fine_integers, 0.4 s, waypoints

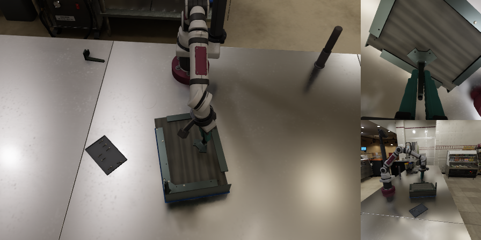R 441 77 172, -11 13 -99, -74 -68 -1, 11. Camera 981 36 1108, -54 -5 -84, -8 100 0
44104,7658,17224,-28017,12288,2299,1063

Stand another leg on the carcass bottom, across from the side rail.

31841,9666,16838,-29411,9285,2667,34
